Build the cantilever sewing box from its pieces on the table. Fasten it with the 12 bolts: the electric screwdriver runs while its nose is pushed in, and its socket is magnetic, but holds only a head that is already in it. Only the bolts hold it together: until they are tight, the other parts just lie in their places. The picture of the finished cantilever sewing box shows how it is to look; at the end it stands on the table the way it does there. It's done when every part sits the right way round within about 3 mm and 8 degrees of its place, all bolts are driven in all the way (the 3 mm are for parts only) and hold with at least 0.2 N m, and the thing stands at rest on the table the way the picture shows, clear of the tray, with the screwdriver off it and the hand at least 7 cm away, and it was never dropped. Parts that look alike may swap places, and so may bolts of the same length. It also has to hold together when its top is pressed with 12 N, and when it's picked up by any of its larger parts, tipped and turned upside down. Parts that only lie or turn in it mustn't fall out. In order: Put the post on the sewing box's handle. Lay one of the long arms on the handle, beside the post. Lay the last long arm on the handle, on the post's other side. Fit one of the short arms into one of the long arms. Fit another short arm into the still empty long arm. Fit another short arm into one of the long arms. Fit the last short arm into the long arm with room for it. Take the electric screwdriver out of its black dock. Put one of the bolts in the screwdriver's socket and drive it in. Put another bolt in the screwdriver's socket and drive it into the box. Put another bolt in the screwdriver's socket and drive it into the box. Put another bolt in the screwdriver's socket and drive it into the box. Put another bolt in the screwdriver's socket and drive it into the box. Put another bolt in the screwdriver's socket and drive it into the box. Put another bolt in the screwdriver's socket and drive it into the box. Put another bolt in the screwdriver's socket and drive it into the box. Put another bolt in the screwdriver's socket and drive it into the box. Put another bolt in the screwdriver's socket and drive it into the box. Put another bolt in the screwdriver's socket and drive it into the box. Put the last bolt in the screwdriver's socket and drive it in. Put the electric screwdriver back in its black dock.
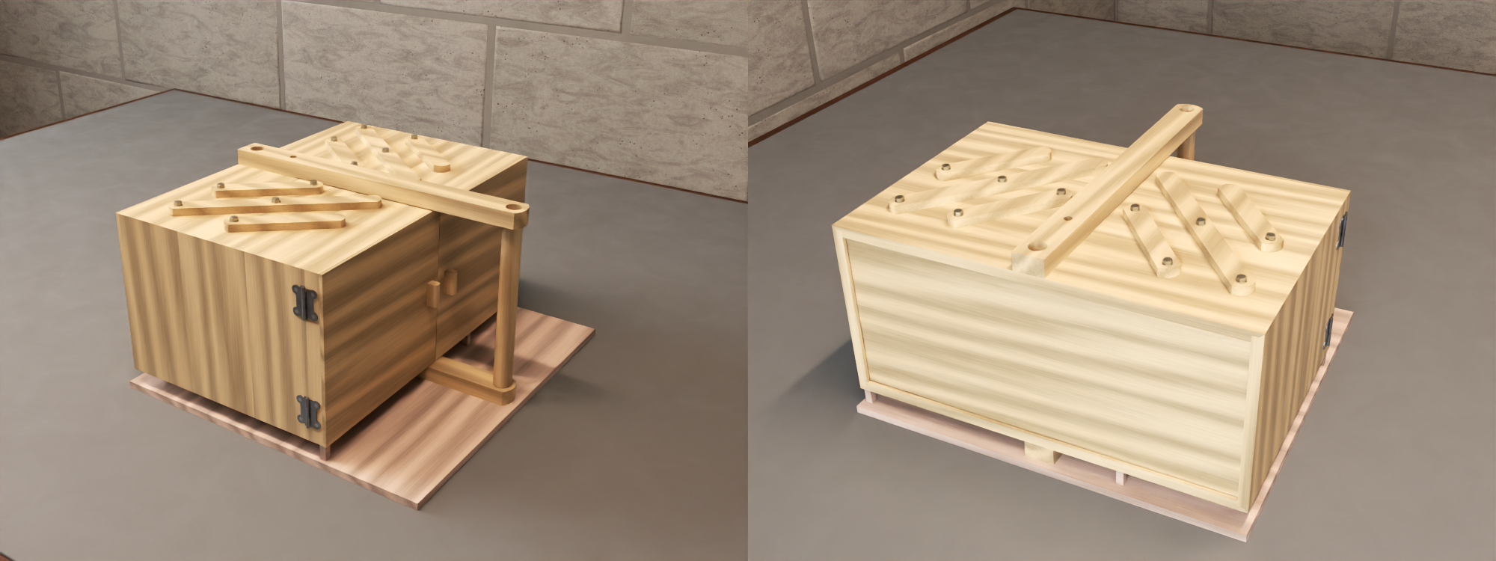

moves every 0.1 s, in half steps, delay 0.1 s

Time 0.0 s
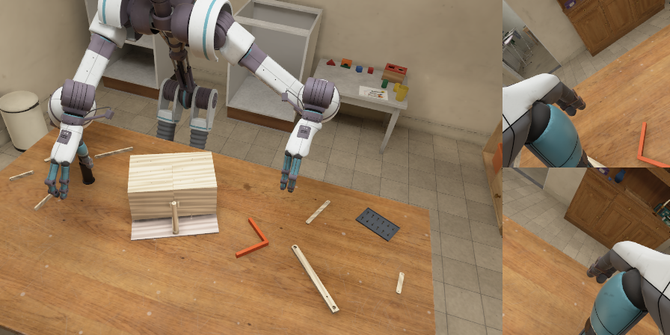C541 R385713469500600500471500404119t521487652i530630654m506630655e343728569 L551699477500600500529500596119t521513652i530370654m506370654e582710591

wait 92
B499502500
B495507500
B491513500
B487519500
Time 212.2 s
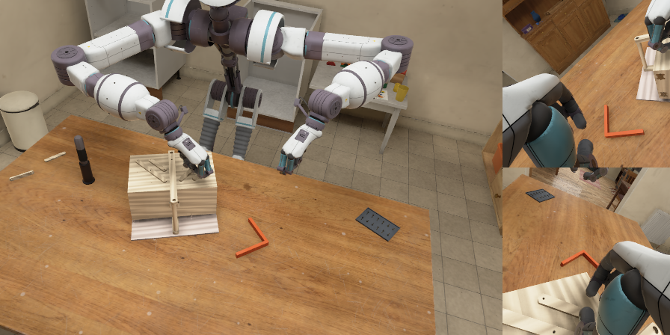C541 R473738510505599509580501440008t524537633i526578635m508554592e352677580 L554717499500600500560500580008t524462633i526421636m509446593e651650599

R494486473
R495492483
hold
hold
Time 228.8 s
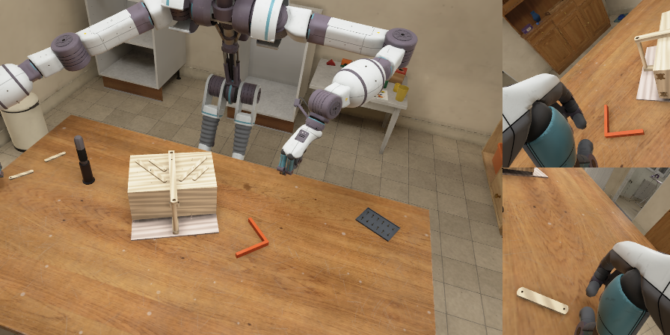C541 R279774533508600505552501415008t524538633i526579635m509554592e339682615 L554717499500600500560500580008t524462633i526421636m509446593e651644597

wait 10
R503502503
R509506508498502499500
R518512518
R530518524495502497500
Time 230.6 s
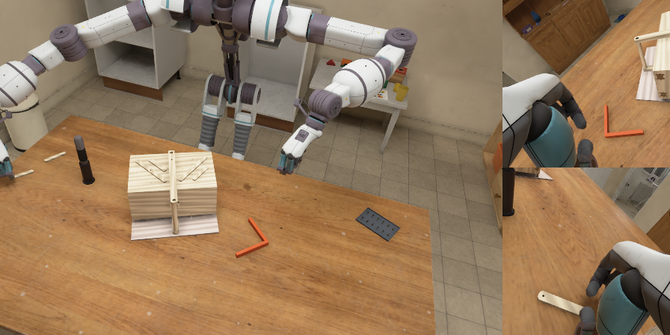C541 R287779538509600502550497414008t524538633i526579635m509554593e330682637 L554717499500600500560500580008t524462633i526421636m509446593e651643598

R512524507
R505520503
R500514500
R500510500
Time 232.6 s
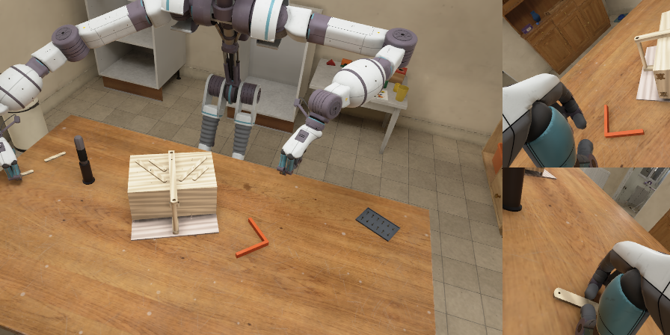C541 R290785540511599500550495413001t524542633i527572635m509554590e330685640 L554717499500600500560500580008t524462633i526421636m509446593e651644597

R500498500m500500496
R500494500m500500496
R499486498t500506498m500500496
R500476500m500500496
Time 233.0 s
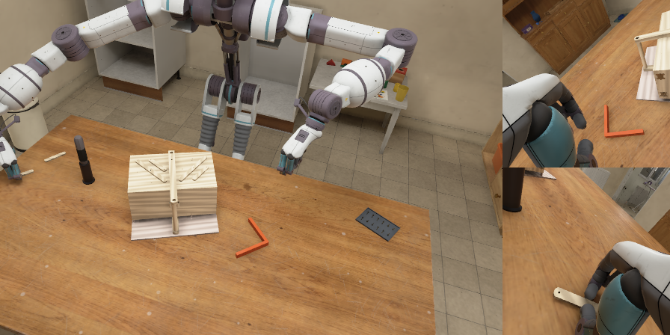C541 R290784540511599500550495413001t524542633i527572635m509554585e330684640 L554717499500600500560500580008t524462633i526421636m509446593e651644597

R502466499i501495498m500500496
R500460500m500500497
R501466498m500501497
R499474498i501494497
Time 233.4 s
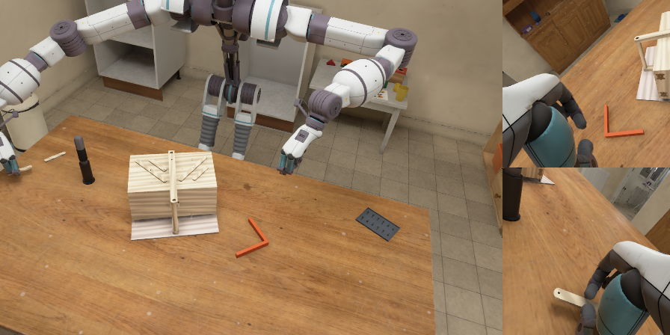C541 R290777540510599500550495413000t524542633i527572636m509554580e327681643 L554717499500600500560500580008t524462633i526421636m509446593e651644597

Rm500502499
R500496500499500498500m500501499
hold
hold
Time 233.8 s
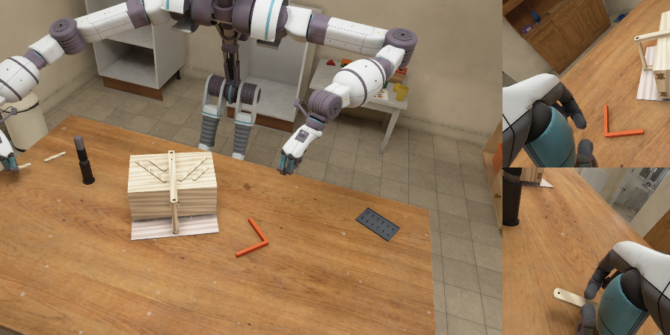C541 R290775540511599500550494413001t524542633i527572636m509556579e327679645 L554717499500600500560500580008t524462633i526421636m509446593e651644597

hold
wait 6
R503496497500498500500
R513490494500496500500e496488499
R526482488501490502500
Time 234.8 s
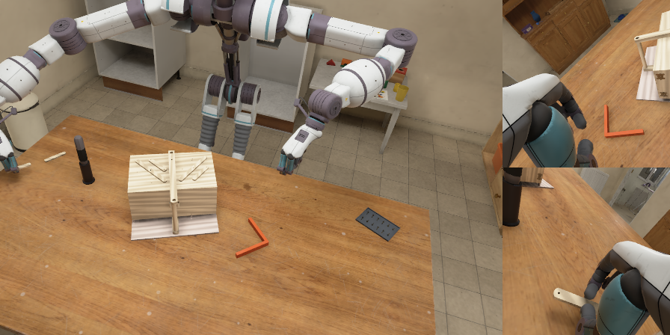C541 R291775540511599500550494414001t524542633i527572636m509556578e327679644 L554717499500600500560500580008t524462633i526421636m509446593e651644597

R540470481499484502500
R554458473498478501500
R567450465498472501500
R576446460496470501500e499478482
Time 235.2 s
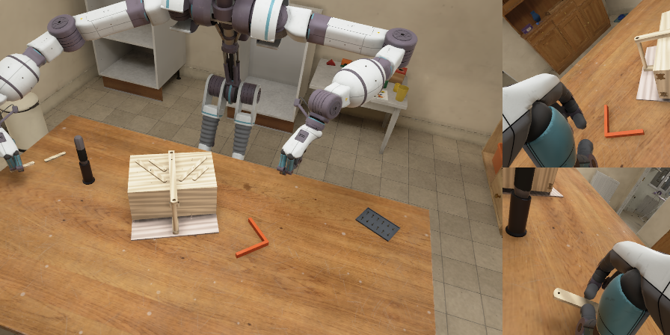C541 R298769536510600500559494419001t524542633i527572636m509556578e326676645 L554717499500600500560500580008t524462633i526421636m509446593e651644597

R581444458496468501500
R582440460498468501500
R583442464498468501500
R582442467496468501500e501480475
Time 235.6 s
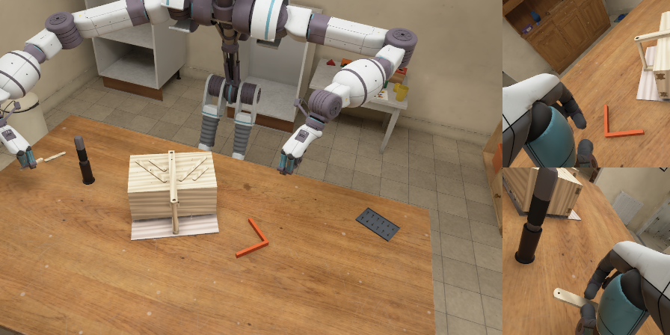C541 R315758528508600500575494435001t524542633i527572636m509556578e325672641 L554717499500600501560500580008t524462633i526421636m509446593e651644597

R582442468496466501500t501505498
R585440470496466501500
R584438472496466501500
R582440475497464503500e507480462
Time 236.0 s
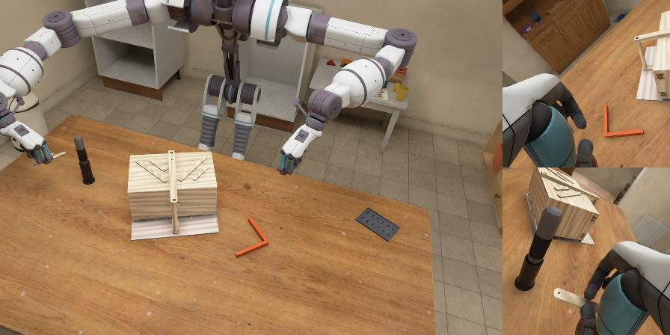C541 R332746522507600498589493454001t524542633i527572636m509556578e326668636 L554717499500600500560500580008t524462633i526421636m509446593e651644597

R586446474499462502500
R590450472496462501500
R592456474496460501500e518488450
R596464479497458503500
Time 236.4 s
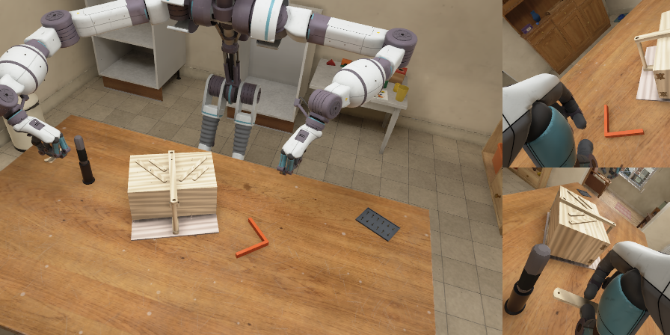C541 R349734516505600497598495480001t524542633i527572635m509556578e328665628 L554717499500600500560500580008t524462633i526421636m509446593e651644597

R600472480495456504500
R602480483494454502500e527496444
R604484483494452502500
R604484485495450504500
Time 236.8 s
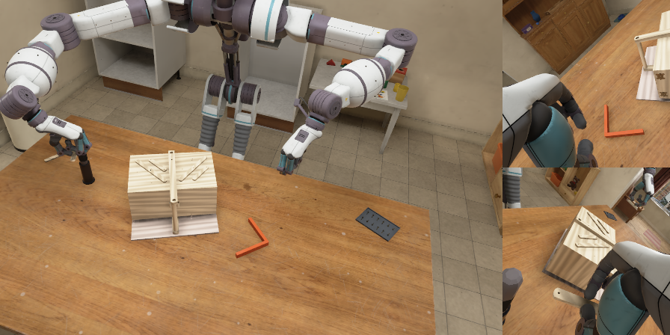C541 R370728512504600494599497511001t524542633i527572635m509556578e332664617 L554717499500600500560500580008t524462633i526421636m509446593e651644597

R606492491493448504500e538498438
R607494494493446504500
R608498498493446504500
R607502503495444504500e544500438
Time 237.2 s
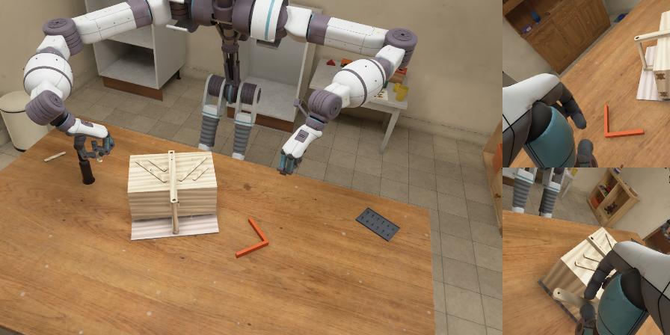C541 R391726510504599490589501546001t524542633i527572635m509556578e340663605 L554717499500600500560500580008t524462633i526421636m509446593e651644597

R603502508495444506500
R598498512494442506500
R596500514495442506500e548494445
R593500516495442506500
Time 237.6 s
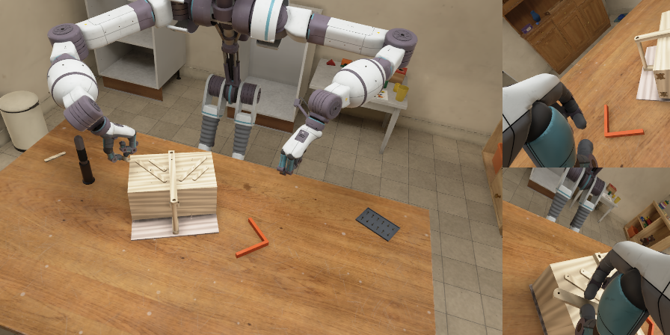C541 R413726511505599487563507578001t524542633i527572635m509556578e349663593 L554717499500600501560500580008t524462633i526421636m509446593e651644597

R587504517495442506500
R584508520498442507500e554494450
R580510522499442509500
R576512523499442509500e556476449
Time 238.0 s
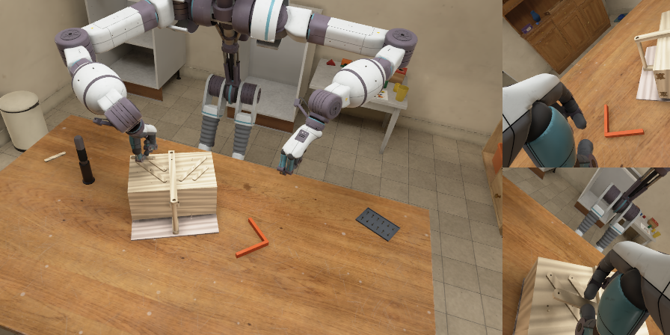C541 R431727515507599486525512596001t524542633i527572635m509556578e359662582 L554717499500600501560500580008t524462633i526421636m509446593e651644597

R569518527499442509500e552464453
R563516529499442511500e555450454
R559520530501442510500e559450455
R557520530502442512500e562462458
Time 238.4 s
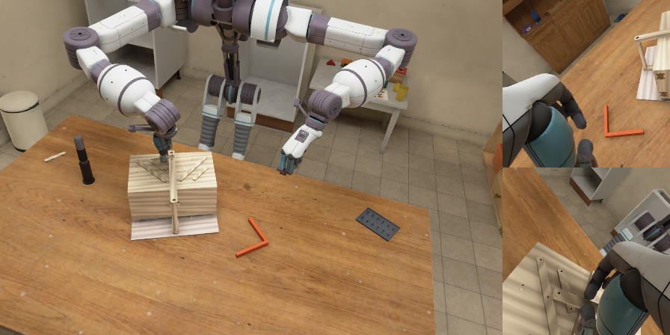C541 R445730520506599487483513598001t524542633i527572635m509556578e370656572 L554717499500600500560500580008t524462633i526421636m509446593e651644597

R554520532502442512500e567454459
R547514532502444514500e565452461
R541512531505446515500
R537514531505452515500
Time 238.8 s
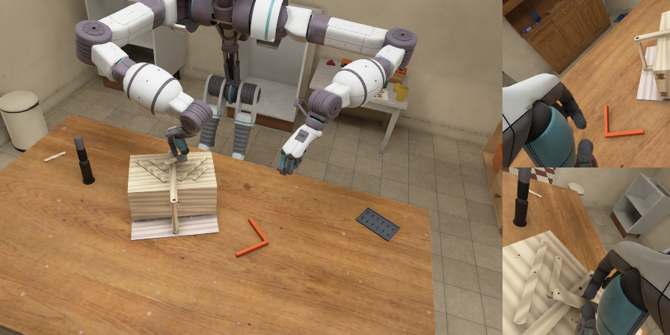C541 R456734526502599490444509582001t524542633i527572635m509556578e384646564 L554717499500600500560500580008t524462633i526421636m509446593e651644597

R530514522504460511500e548492479
R520520517502470508500
R512524511502482506500
R506524506
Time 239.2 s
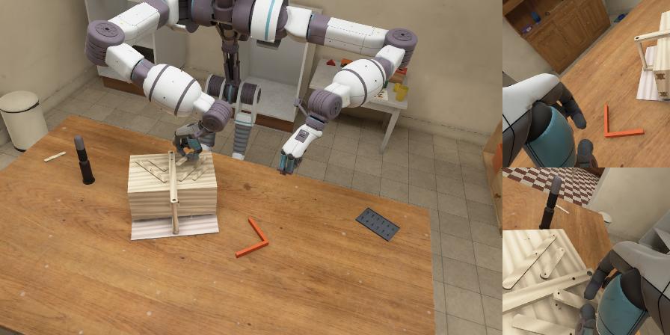C541 R462738532496600492422501562001t524542633i527572635m509556578e393645559 L554717499500600500560500580008t524462633i526421636m509446593e651644597

R502518501
R500512500500500500500
hold
hold
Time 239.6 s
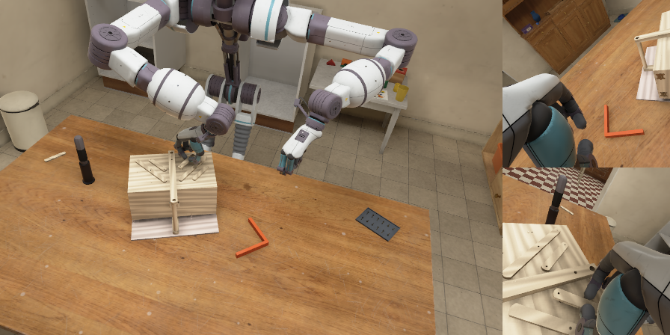C541 R463741532495600493420500560001t524542633i527572635m509556578e395647559 L554717499500600500560500580008t524462633i526421636m509446593e651644597

hold
hold
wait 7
R498504501
R496506501
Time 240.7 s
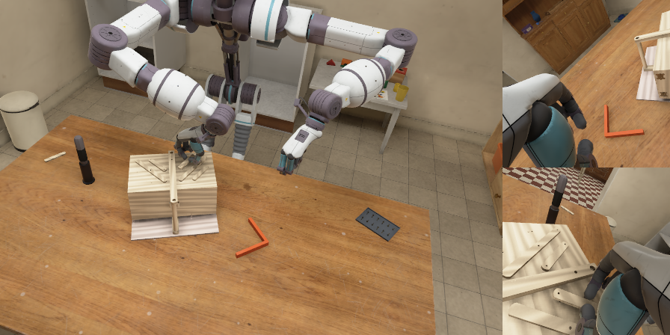C541 R463742533495600493420500560001t524542633i527572635m509556578e395647559 L554717499500600500560500580008t524462633i526421636m509446593e651644597

R497510503
R497512503
R499512502500498500500
R500508500
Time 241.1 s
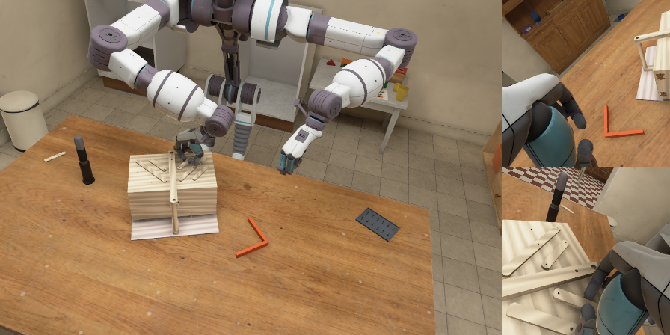C541 R462744533495600493420500559001t524542633i527572635m509556578e395648559 L554717499500600500560500580008t524462633i526421636m509446593e651644597

R500504500
R500504500
hold
R502504499
